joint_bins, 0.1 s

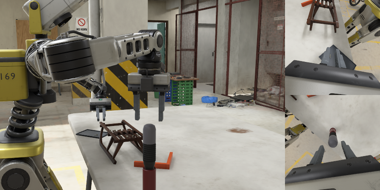R joints 129 86 -118 127 -81 97 -19, 312 -345 249, 0 0 -100, 87 -50 0, 56. L joints 56 82 -90 84 -36 76 -122, 312 354 83, -14 -80 -58, -98 18 0, 17. Torso joints 409. Base. Camera 22 -1134 447, 32 93 -16, 95 -32 0

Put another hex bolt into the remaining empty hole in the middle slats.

128 128 128 128 128 128 128 130 123 121 127 117 134 132 119 40 128 128 128 128
